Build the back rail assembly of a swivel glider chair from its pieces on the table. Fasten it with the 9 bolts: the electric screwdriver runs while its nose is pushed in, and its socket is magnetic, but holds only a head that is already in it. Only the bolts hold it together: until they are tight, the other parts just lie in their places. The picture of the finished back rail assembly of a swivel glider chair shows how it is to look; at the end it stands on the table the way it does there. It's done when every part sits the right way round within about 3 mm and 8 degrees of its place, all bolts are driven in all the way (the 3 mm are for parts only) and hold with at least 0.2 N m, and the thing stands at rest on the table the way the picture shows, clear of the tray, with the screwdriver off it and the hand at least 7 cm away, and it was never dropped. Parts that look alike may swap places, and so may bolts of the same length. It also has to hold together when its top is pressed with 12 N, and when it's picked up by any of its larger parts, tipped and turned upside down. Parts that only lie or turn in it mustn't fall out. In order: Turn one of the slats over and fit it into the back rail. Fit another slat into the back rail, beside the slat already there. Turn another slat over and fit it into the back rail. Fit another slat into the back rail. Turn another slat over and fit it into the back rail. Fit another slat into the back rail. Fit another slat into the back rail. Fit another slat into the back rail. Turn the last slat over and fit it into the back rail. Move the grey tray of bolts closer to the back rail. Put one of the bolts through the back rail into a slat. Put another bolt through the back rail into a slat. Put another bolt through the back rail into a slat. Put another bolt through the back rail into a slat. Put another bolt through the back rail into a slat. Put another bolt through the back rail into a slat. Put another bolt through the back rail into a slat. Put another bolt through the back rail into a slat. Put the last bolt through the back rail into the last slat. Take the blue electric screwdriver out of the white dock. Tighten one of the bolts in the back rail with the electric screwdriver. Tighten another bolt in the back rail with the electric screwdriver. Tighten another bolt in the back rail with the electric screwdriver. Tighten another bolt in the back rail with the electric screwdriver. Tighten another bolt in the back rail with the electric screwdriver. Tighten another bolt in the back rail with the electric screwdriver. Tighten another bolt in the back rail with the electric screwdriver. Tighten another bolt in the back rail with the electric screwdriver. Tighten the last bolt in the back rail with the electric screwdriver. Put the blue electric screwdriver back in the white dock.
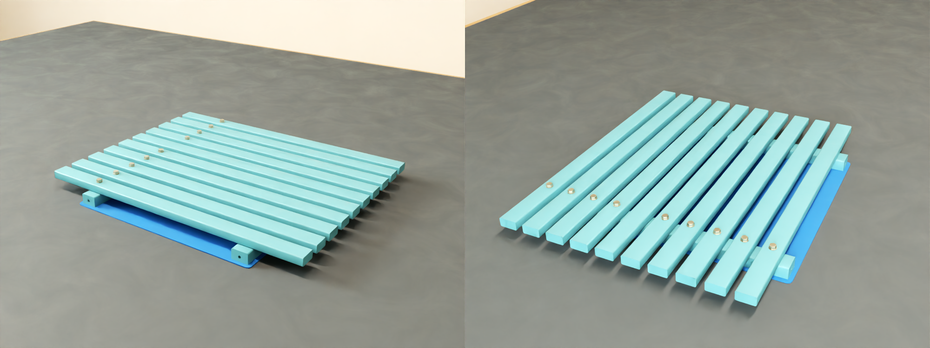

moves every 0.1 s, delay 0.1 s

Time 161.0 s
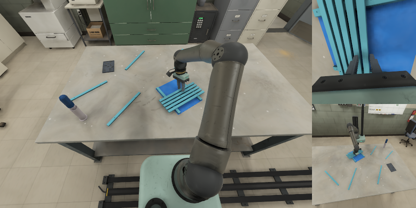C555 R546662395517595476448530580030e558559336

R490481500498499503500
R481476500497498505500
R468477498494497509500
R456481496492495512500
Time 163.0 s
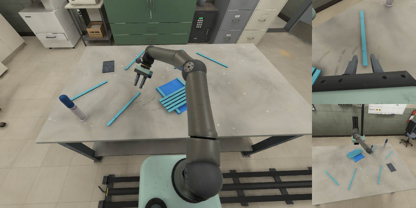C555 R470650391461571442417500556034e539585352

hold
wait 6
R500503500
R500510500
R500519500
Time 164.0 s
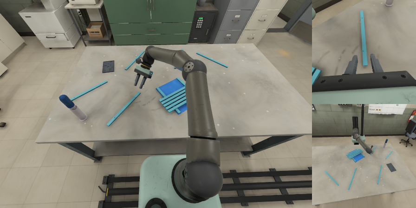C555 R470651391461571442417500556034e539585352

R499528501e500518505
R498531500500501499500
R499525500
R499516499
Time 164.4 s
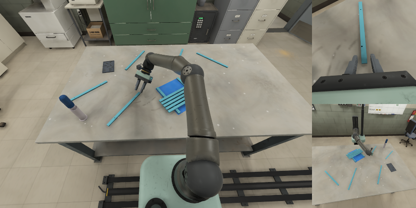C555 R470663391461572442417501556034e539592354

R500509500
R500504500
hold
hold
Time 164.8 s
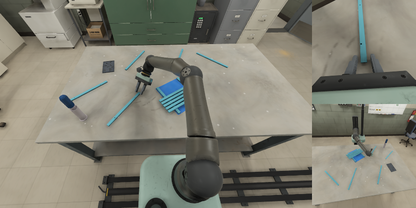C555 R470666391461572442417501556034e539594354

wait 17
R500500500500500500466
hold
hold
hold
hold
hold
hold
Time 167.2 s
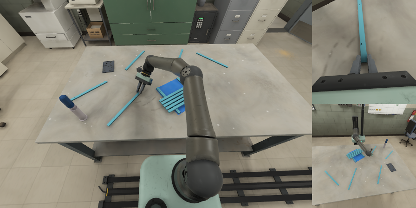C555 R470666391461572442417501556016e539594354

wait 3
R501499500
R501495500
R502486501501500499500
R504475503503500497500
R507465506505500495500
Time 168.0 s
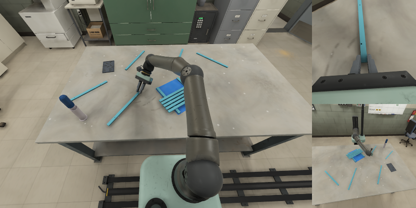C555 R470664391462573443417501556016e539592354

R509458508508500492500
R511453510510501489500
R511451512512501487500
R512451514513501486500
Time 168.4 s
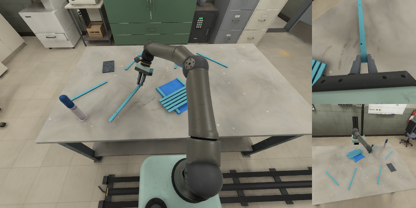C555 R474646395471583452418504557016e538577349

R514451513513501486500
R516452513514502486500
R517453515514502485500
R517454517515501485500
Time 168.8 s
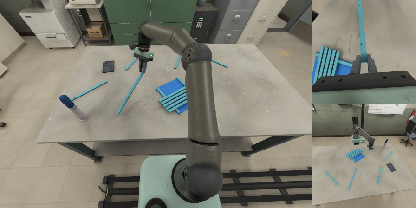C555 R481624401489595471421509561016e533561341

R517457517516501485500
R518458518517502484500
R519459520518503483500
R522461523520502482500
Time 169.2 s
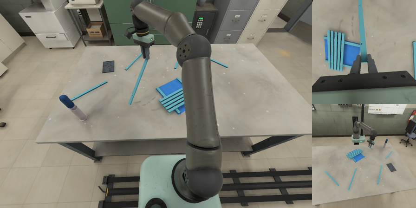C555 R488605408512599495425512565016e526552334

R525465524522502481500
R526471525523502481500
R526478525523502481500
R527488525523502481500e498490488
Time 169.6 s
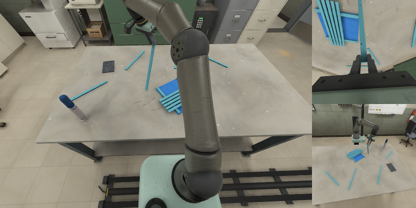C555 R499589418539589525431511572016e521545327

R527499526523501482500
R524511524522501483500
R518521518518500486500
R508525509513500490500
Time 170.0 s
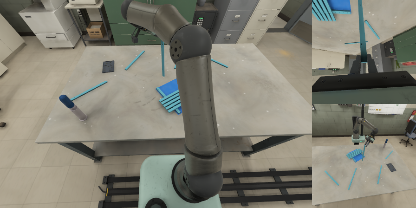C555 R511587429561561549435503576016e520542323

R496522498507500494500
R485516488
R480513482
R477513479500500500500
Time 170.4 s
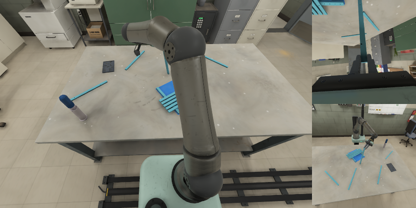C555 R510595429567548557435500576016e516542322

R474516477
R472520475499500502500
R470524473497501503500
R469527473494501506500e493504501
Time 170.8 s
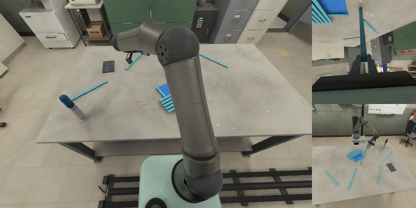C555 R498601419567547557435500576016e512542320

R469530474491500510500
R471532475489500513500
R472534475486500515500
R474536477485500517500
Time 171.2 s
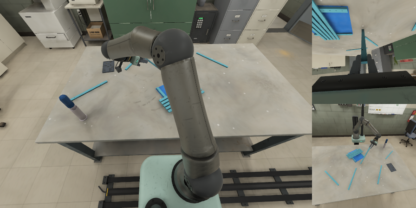C555 R485613407560561551436500576016e509543320

R477537479485500518500
R478540481485500518500
R479541482484500518500
R481542483484500518500
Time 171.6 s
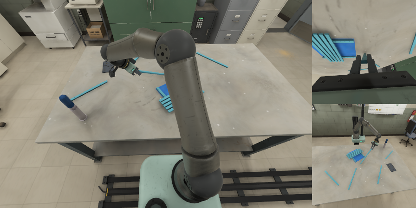C555 R474629398543583536436500576016e512544323

R483544484485500517500
R485545486485500517500e518519523
R487545488485500517500
R490543491487500516500
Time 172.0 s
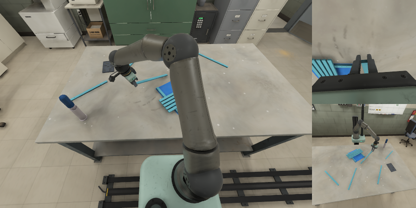C555 R466648391520597516435501576016e517551331

R492538494490500512500
R495531497493500508500
R497522499
R498514500499500502500
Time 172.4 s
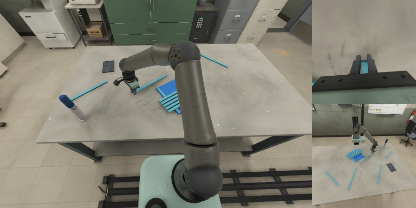C555 R463665388502600500435501576016e523562340

R499507500
hold
R501500501
hold
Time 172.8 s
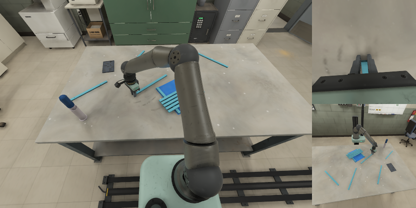C555 R462668388501600500435501576016e523563341

hold
hold
hold
R500500500500500500518
hold
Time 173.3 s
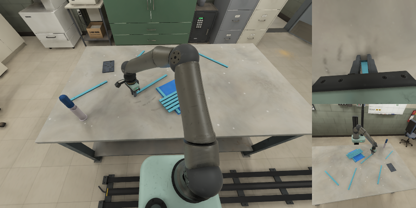C555 R463668388501600500435501576019e523563341

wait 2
R501499501
R504498504
R512496510
R522496518
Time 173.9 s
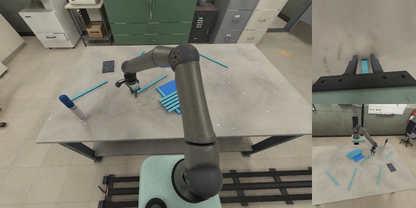C555 R463668389501600500435501576034e523563341

R530497526
R535499531
R538500533
R539501533
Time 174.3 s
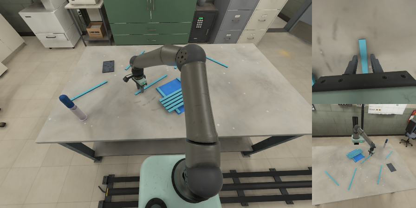C555 R475666399501600500435501576034e530565343

R537502533
R535503531e516517508
R529503526
R520504518
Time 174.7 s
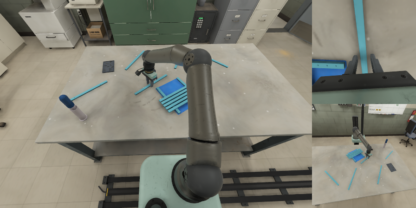C555 R492667414501600500435501576034e538571346

R510503511
R505502505
R501502501
hold
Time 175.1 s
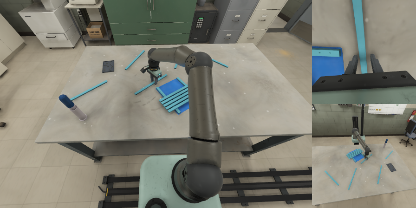C555 R498668419501600500435501576034e540574348

hold
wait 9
R500501499500500500466
hold
hold
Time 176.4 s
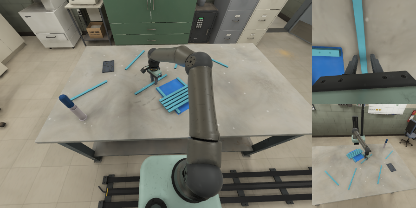C555 R498668419501600500435501576022e540574348

hold
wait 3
R500497500
R500492499
R504484498
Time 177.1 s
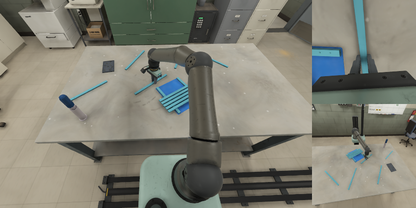C555 R498668419501600500435501576016e540574348

R511479497
R522479494500501500500
R531482490
R538486486500501500500
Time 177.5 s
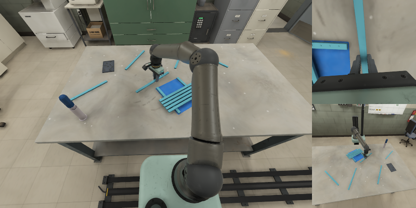C555 R503660417502600500436501577016e544568344

R541491485
R544495484500501500500e531484483
R544498485
R542502485499501501500
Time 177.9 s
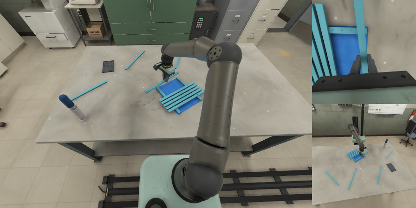C555 R521656411502600501437500577016e556559337

R538506486
R530506490500501500500
R519505494
R509503497
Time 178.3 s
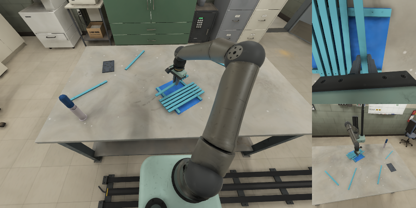C555 R537657405501600501438500578016e566556331

hold
hold
hold
hold
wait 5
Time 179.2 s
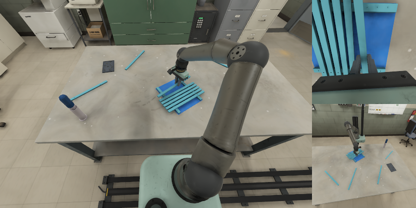C555 R539658404501600501438500578016e567555330

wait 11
R500501500
R501507500501500498500
R501512500502500497500
R500512500
R501509500
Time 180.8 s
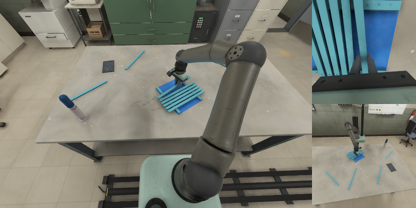C555 R540662404504600502438500578016e566556331

R500506499
R499504499
R499503499
hold
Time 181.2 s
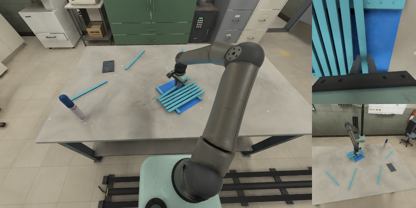C555 R540664404503600502438500578016e566557332

R500503500
R500504500
R500504500
R500503500
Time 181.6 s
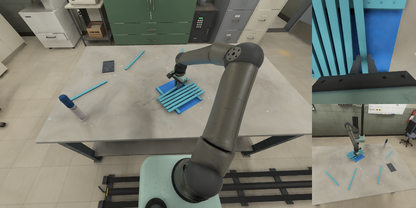C555 R540665404503600502438500578016e566557332

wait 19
R500501500
R500500500500500499515
R500500500500500499514
hold
hold
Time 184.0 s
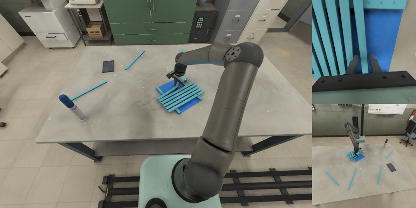C555 R540665404504600502438501578030e566557332

R500499500499501499500
R500498500495502497500
R500497500491504495500
R501497499487505492500
R501497499486505491500
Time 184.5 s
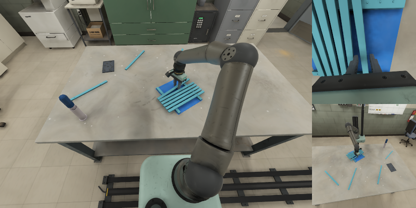C555 R540664404508600494441509580030e563559335

R500497499488505493500
R501498496492504495500
R503499495
R504500495
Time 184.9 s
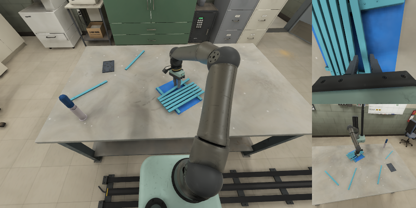C555 R540662402517596476448529581030e557565341

R505500494
R504501495499500500500
R502500496
R500500498
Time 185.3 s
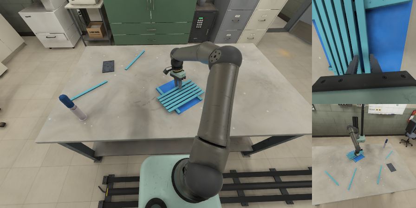C555 R542662400517595475449530581030e558564340

hold
hold
R499500501
R499500502
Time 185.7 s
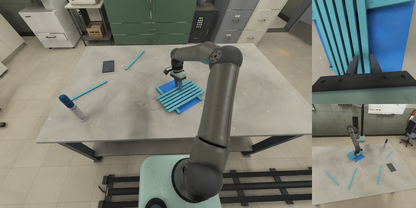C555 R542662400517595475449530580030e558564340

hold
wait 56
R500499500
R500494500
R500487502501502500504
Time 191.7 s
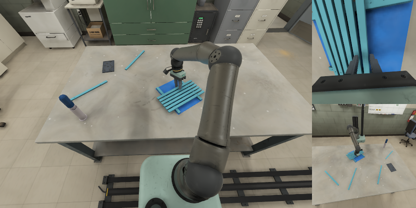C555 R541662400517595475449530580030e557564340

R501481506504507499500
R501479512507513497500
R501482518510520496500
R501487524512525495500
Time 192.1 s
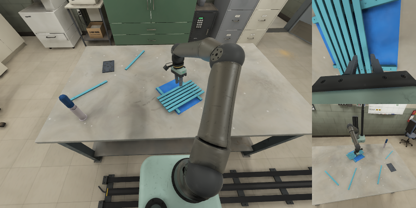C555 R542655403517596479458526587034e556560338

R501490526514528495500
R500492527514529496500
R501492527514528498500
R501493528515528499500e495501502
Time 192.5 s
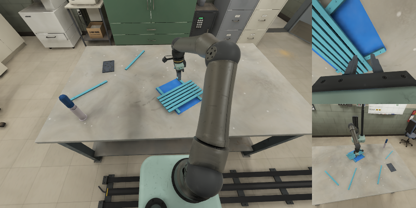C555 R542650414517598491499509600034e552559338

R500493528515529500500
R500495528515529501500
R501497528514529501500
R501498528514529503500
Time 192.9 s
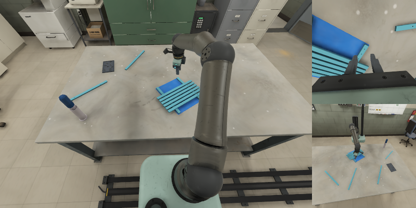C555 R542648426517598506542488590034e549560339

R501498529515528504500
R501498530515528505500
R501499530515528506500
R502501529515528507500
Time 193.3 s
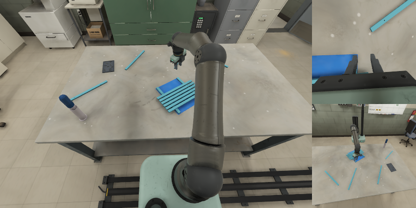C555 R542647439517597519576475559034e544563342

R502500528515527508500
R501502528515527509500
R501503528515527510500
R500504528514526511500
